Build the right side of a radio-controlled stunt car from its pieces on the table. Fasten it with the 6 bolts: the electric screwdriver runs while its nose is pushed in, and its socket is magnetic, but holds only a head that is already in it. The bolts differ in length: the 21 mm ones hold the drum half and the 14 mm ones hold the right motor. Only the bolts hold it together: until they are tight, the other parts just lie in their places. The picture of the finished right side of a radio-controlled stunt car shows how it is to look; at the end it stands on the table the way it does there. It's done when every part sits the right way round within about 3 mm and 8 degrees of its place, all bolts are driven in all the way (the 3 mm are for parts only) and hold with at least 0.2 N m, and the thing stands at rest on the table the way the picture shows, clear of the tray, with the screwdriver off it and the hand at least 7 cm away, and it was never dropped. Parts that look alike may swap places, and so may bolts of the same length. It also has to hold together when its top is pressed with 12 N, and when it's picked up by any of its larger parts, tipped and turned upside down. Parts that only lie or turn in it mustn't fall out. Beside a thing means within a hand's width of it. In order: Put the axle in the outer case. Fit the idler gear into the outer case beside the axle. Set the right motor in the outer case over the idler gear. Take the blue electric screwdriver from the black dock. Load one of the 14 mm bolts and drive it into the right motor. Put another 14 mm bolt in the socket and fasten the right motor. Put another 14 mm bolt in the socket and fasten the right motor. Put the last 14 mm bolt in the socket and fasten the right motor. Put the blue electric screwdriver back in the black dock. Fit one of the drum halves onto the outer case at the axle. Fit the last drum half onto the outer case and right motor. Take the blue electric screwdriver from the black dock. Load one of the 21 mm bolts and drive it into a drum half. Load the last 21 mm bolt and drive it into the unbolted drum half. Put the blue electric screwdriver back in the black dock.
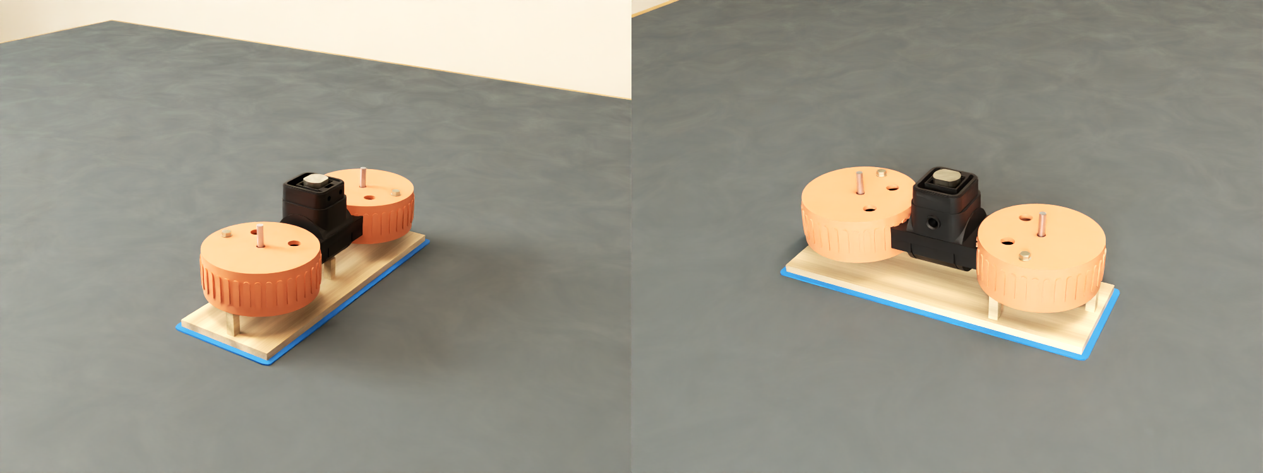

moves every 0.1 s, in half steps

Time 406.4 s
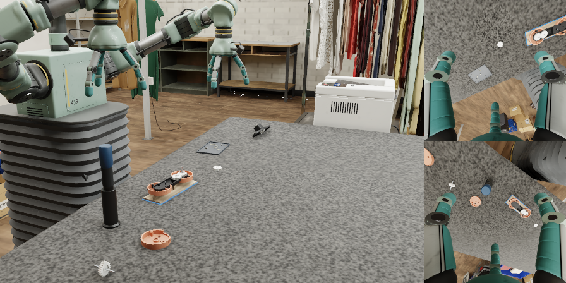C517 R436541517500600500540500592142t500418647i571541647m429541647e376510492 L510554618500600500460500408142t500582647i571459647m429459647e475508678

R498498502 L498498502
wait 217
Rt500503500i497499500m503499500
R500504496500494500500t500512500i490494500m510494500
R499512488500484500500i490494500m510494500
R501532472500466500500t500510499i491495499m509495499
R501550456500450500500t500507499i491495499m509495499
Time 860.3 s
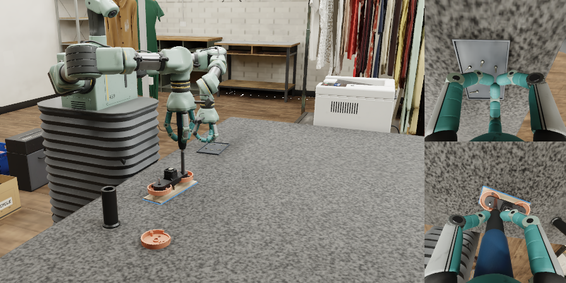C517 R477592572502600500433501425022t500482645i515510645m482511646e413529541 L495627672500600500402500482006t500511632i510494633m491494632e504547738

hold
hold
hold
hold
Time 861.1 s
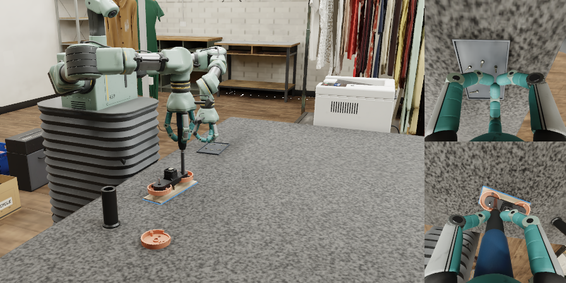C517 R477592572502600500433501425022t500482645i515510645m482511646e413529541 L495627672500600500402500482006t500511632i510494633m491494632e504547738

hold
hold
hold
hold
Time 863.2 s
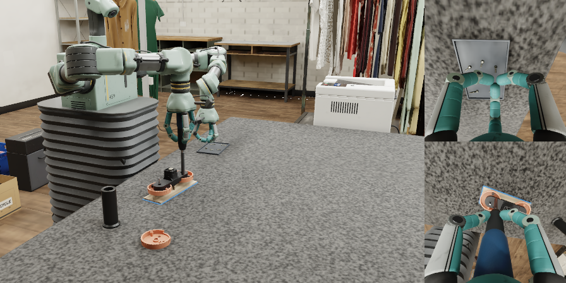C517 R477592572502600500433501425022t500482645i516508645m484513645e413529541 L495627673500600500402500482006t500511632i510494633m491494632e504547738

hold
hold
hold
R496534496
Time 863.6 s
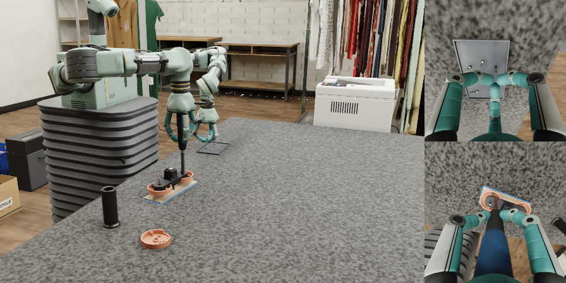C517 R477592572502600500433501425022t500482645i516508645m484513645e413531540 L495627672500600500402500482006t500511632i510494633m491494632e504547738

R496524496
R496512496
R496504496
R496498496
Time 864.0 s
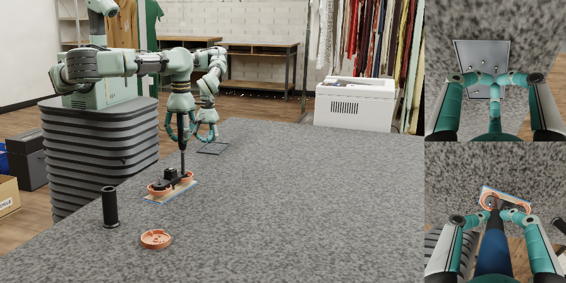C517 R477592572501600500433501425022t500481645i516508645m484512645e413531540 L495627672500600500402500482006t500511632i510494633m491494632e504547738

R495496494502500498500
R493496491507500495500m529481479
R488498481515500492500
R485500472523500489500
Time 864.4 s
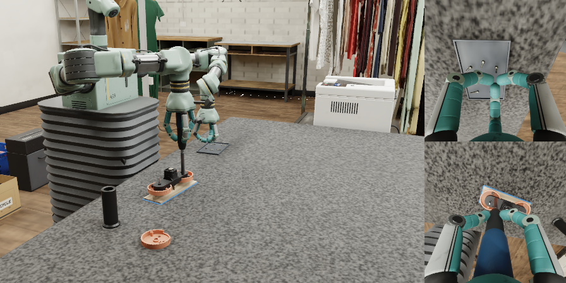C517 R476591571503600504434504425022t500481645i516508646m484512645e411532539 L495627672500600500402500482006t500511632i510494633m491494632e504547739

R482502462529500487500
R479502458532500484500
R479502456534502484500
R482502462531502486500
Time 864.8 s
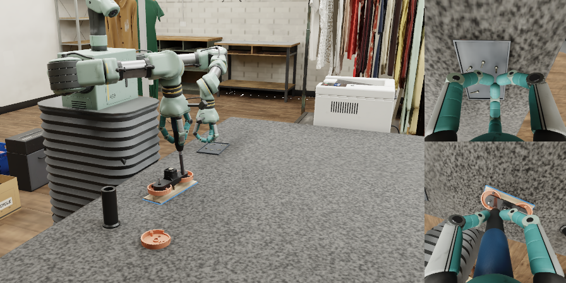C517 R474592566510598519434521427022t500481645i516508646m484512645e401537534 L495627672500600500402500482006t500511632i510494633m491494632e504547739

R487500473521502490500
R492498487511500495500
hold
hold
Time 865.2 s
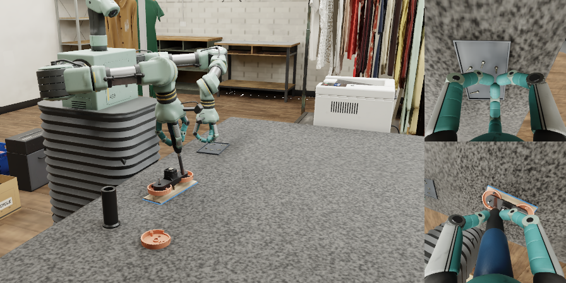C517 R473592563513595529435530430022t500481645i516508646m484512645e396541532 L495627672500600500402500482006t500511632i510494633m491494632e504547739

hold
hold
hold
hold
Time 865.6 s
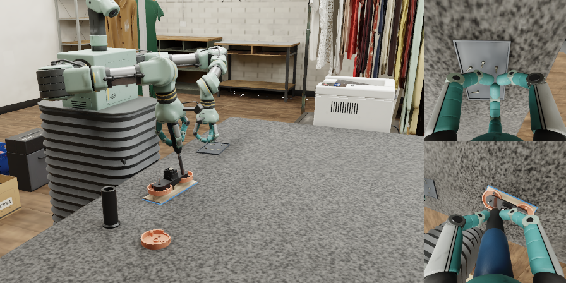C517 R473592563513595529435530430022t500481645i516508646m484512645e396541532 L495627672500600500402500482006t500511632i510494633m491494632e504547739

hold
hold
hold
R498496502
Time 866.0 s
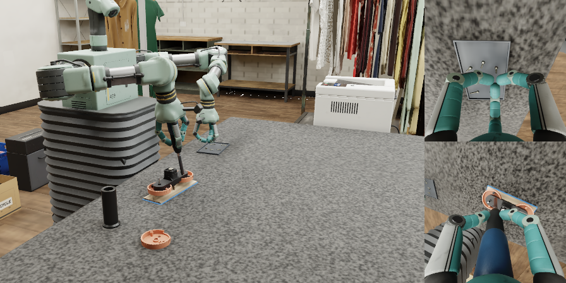C517 R473592562513595529435530430022t500481645i516508646m484512645e395541532 L495627672500600500402500482006t500511632i510494633m491494632e504547738

Rm528480479
hold
hold
hold
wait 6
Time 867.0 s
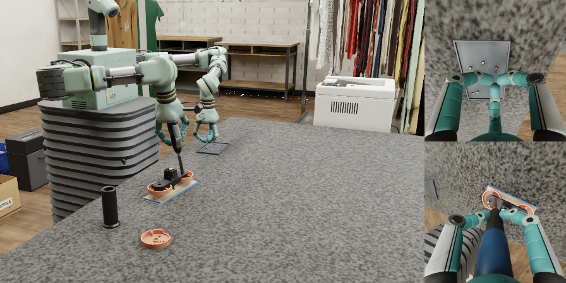C517 R473592563514595529435530430022t500481645i516508646m484512645e396541532 L495627672500600500402500482006t500511632i510494633m491494632e504547739

hold
hold
hold
hold
hold
hold
hold
hold
hold
hold
hold
hold
hold
hold
hold
hold
Ri470484478
Rm529481479
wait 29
Rm528480479
L498500502
L498504504500502500500
L498508504500504500500
L498510504
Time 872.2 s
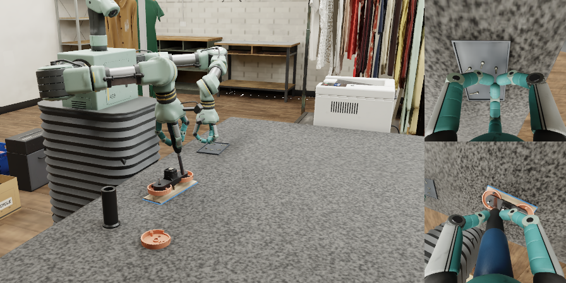C517 R473592563514595529435530430022t500481645i516508646m484512645e395541532 L495628672500600500401500483006t500511632i510494633m491494632e504547739

L498510504500504500500
L498510504
L498510502
L500510502
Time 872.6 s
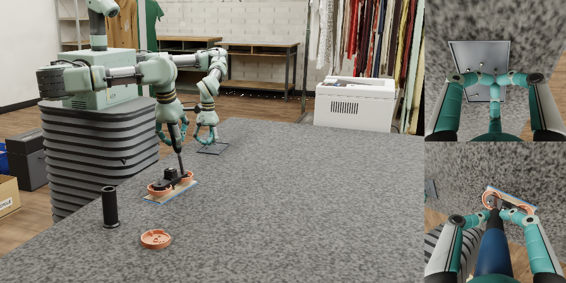C517 R473592563514595529435530430022t500481645i516508646m484512645e395541532 L495630673500600501401500485006t500511632i510494633m491494632e504548739

L500510502
L500510502
L498510502
L498510502
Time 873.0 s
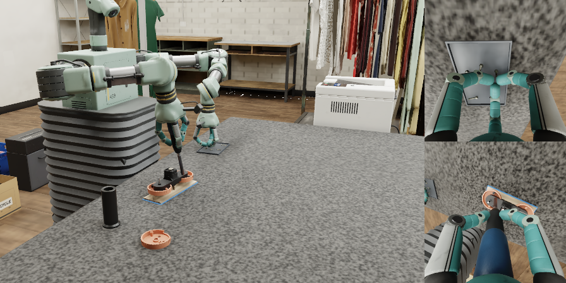C517 R473592563514595529435530430022t500481645i516508646m484512645e395541532 L495632673500600501401500485006t500511632i510494633m491494632e504549738

L498508502
L498506502
L498504502
L498504502
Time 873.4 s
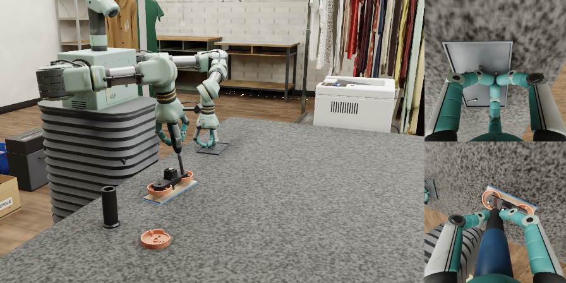C517 R473592563514595529435530430022t500481645i516508646m484512645e395541532 L495633673500600501401500485006t500511632i510494633m491494632e504550738

hold
L498504502
hold
L498502500
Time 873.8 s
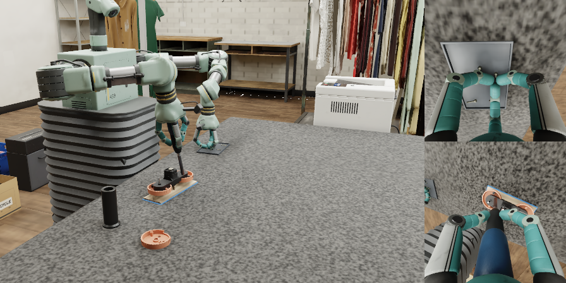C517 R473592563514595529435530430022t500481645i516508646m484512645e395541532 L495634673500600501401500485005t500511632i509494633m491494632e504551738

L498502500
hold
L498504502
L498498502
Lt500501501
Lm499500501
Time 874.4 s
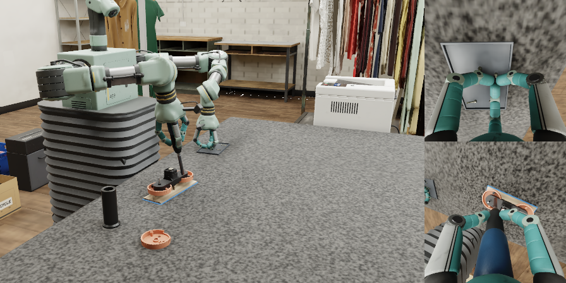C517 R473592563514595529435530430022t500481645i516508646m484512645e396541532 L495634673500600500401500485005t500510632i509494632m491494632e504551738

Li501501501
Lt500501501
L498498502
Lt500498501i498501500m502501500
Lt500495500i495502500m504503500
Lm505503500
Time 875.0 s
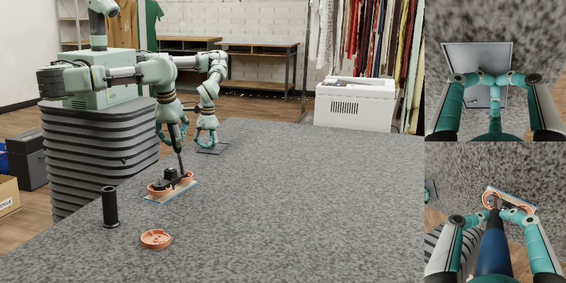C517 R473592563514595529435530430022t500481645i516508646m484512645e396541532 L495634673500600501401500485001t500508633i507496633m493496633e504551738

Lt500495500i495502500m505503500
Lt500498499i498501498m502501498
Lt500497496i495503495m504502495
Lt500497496
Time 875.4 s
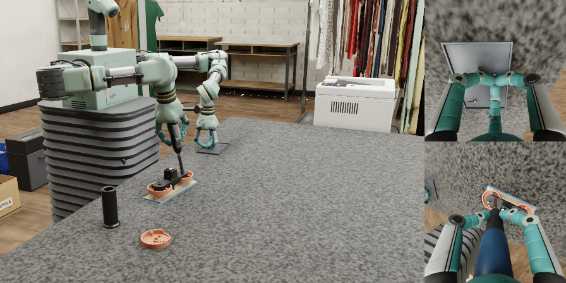C517 R473592563514595529435530430022t500481645i516508646m484512645e395541532 L495634673500600501401500485000t500508633i507496633m493496633e504551738

Lt500495497i494504496m506504496
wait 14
Li494505496
R498494502 L498498502
R498492502 L498496502
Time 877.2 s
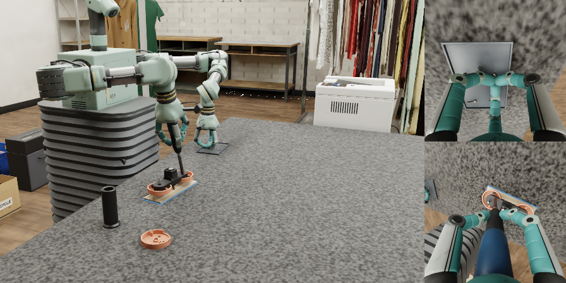C517 R473592563514595529435530430022t500481645i516508646m484512645e396541532 L495634673500600501401500485000t500507633i506496633m493496633e504551738

R498484502 L498492502
R498468500 L498486502
R496450504 L498476498
R496432515504500496500 L497462494498502502500
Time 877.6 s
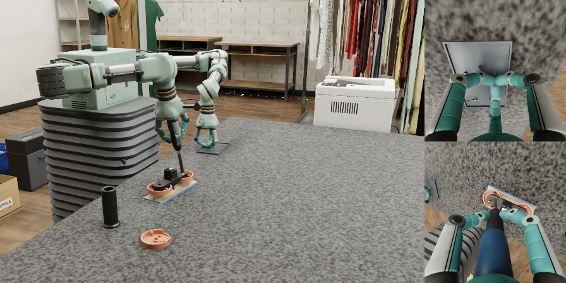C517 R473589562513595529435530430022t500481645i516508646m484512645e395539532 L495632673500600501401500485000t500508633i506496634m493496633e504550738

R496422533509502493500 L498448482493504505500
R494420557517504486500 L498436464487506510500
R493422581524506481500 L497430442479510514500
R494434603529508475500m529481479 L497428418470514520500
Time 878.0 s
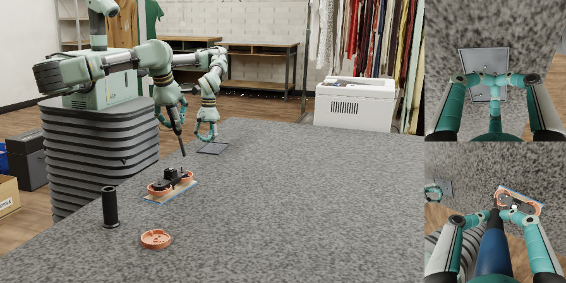C517 R472578569519592535436539434022t500481645i516508646m484512645e394537532 L495624668496600495401495488000t500508633i506496634m493496633e504546738

R493444618535508472500 L495428400464516522500
R494452625537508470500 L496430392459518525500
R496458625537508472500 L498432390456518523500
R499470617533506474500 L497434388454518523500
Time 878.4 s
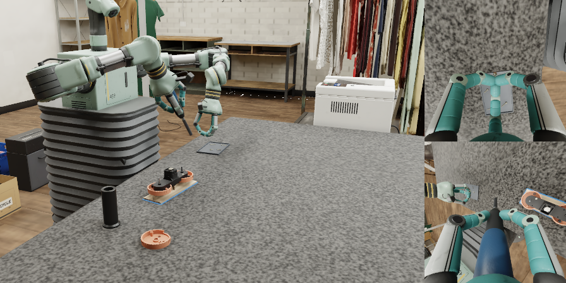C517 R472571585532582547440556443022t500481645i516508646m484512645e391541530 L494615654485597480401484497000t500508633i506496634m493496633e505547735

R503482600528506481500 L498436392456518521500
R509498579521504486500e516520502 L497440400458516519500
R513508557m528480479 L496446416466512516500i495505495
R512512539 L497458438473508511500
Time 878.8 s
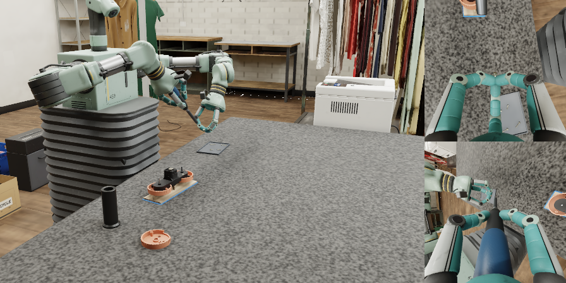C517 R474569601542570557445570454022t500481645i516508646m484513645e392545530 L494604635470586459405473512000t500508633i506496634m493496633e506552729

R509510525 L497470460483506508500
hold
L497492490494502503500
hold
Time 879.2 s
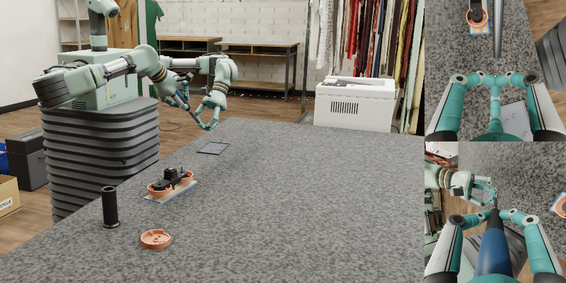C517 R475570604543569558445571455022t500481645i516508646m484512645e394545531 L493601629466582454406471517000t500508633i506496634m493496633e506553727

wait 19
Li495506495
hold
hold
hold
hold
hold
hold
hold
hold
Rm528479479
hold
Ri471484479
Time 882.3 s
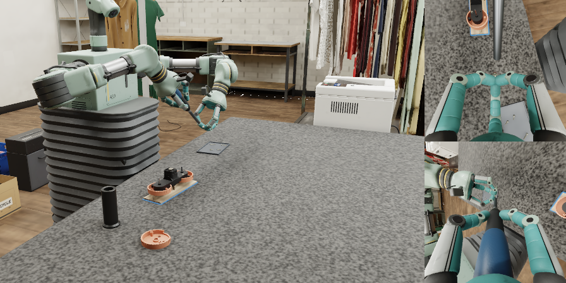C517 R475571604543569558446571455022t500481645i516508646m484512646e394545531 L493601629466582453406471517000t500508633i506496634m493496633e506553727

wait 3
R498498502500498496500
R500498502495492493500
R502500504490482485500
R505502506483470478500
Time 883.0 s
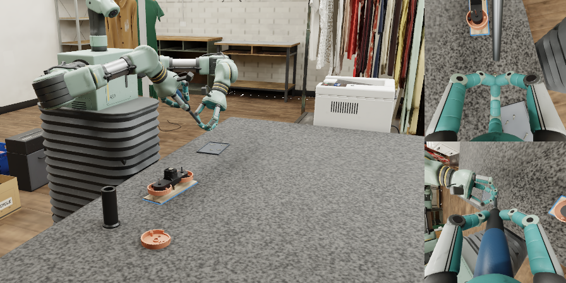C517 R475571604543569558451572451022t500481645i516508646m484512646e394546531 L493601629466582453406471517000t500508633i506496634m493496633e506553727

R507504509476460468500
R507504511471452461500
R509504511469446455500
R509504511467444455500
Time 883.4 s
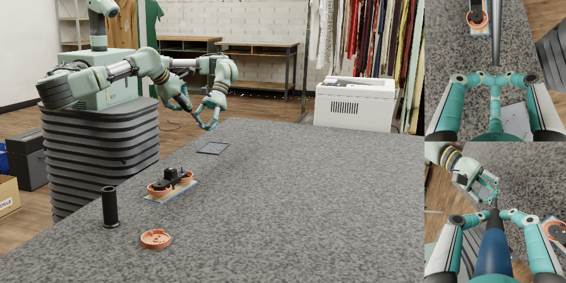C517 R477572606542569559481570432022t500481645i516508646m484512646e396547531 L493601629466582453406471517000t500508633i506496634m493496633e506553727

R509504511469448459500
R507504511474458465500
R505504511481470474500
R505506509488480483500 L498496502
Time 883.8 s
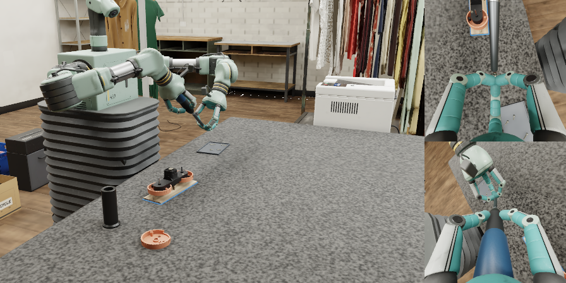C517 R478573607542569559507562422022t500481645i516508646m484512646e398548532 L493601629466582453406470517000t500508633i506496634m493496633e506553727

R503504510
R503504508
R501500506507510507500
R498500502519532524500
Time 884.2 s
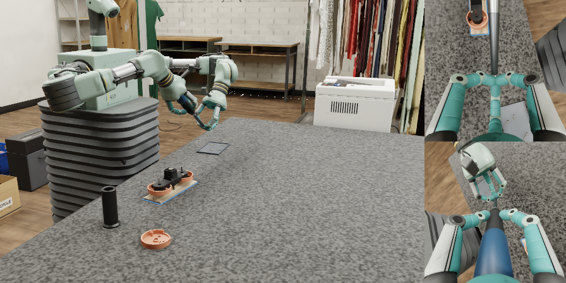C517 R479574608541569559511561422022t500481645i516508646m484512646e399548532 L493601629466582453406471517000t500508633i506496634m493496633e506553727

R494498503529550541500 L498496502
R494498503536562550500 L498496502
R496496504538568554500e500494500
R498496504540570554500
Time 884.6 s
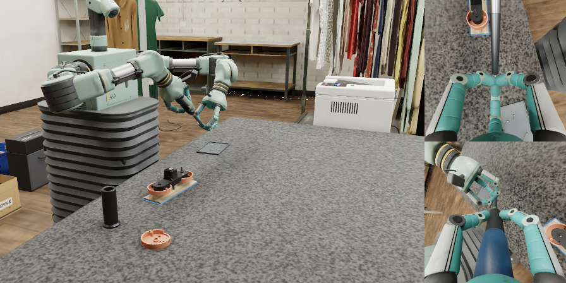C517 R479575608543569559470572437022t500481645i516508646m484512646e399548532 L493601629466582453406471517000t500508633i506496634m493496633e506553727

R500496502541570556500
R502498502541570556500
R500498500541570558500
R498500500541570558500
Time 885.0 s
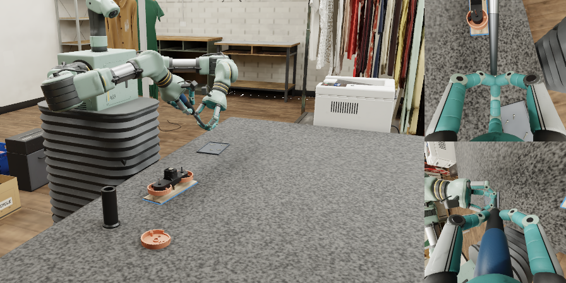C517 R479575608543569558432567471022t500481645i516508646m484512646e399548532 L494601629466582453406471517000t500508633i506496634m493496633e506553727

R496500500541570558500
R494500503541570556500
hold
R496496504505508506500
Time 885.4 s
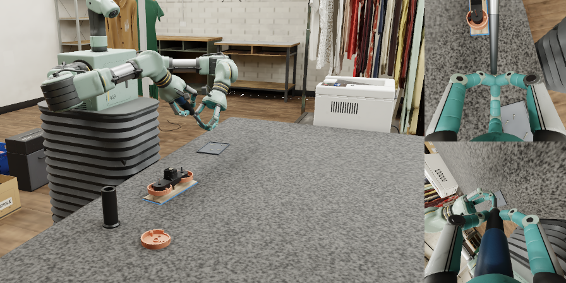C517 R479575608544570557413548508022t500481645i516508646m484512645e399548532 L493601629466582453406470517000t500508633i506496634m493496633e506553727

R498496504481470476500
R500496504467444455500
R502496504462434448500e506498501
R500496502459430444500
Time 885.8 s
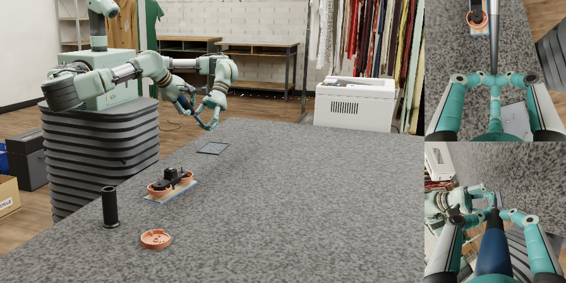C517 R479575608543569557426564478022t500481645i516508646m484512645e399548532 L493601629466582453406470517000t500508633i506496634m493496633e506553727

R500496502459430444500
R498498502459430442500
R498496504459430442500
R500494504459430442500
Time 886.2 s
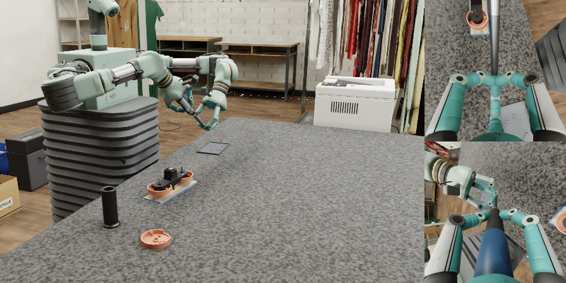C517 R479575608543569559463573442022t500481645i516508646m484512646e399548532 L493601629466582453406471517000t500508633i506496634m493496633e506553727

R500494504459430444500
R498494504459430444500
R498496504471454461500
R498498502495492493500
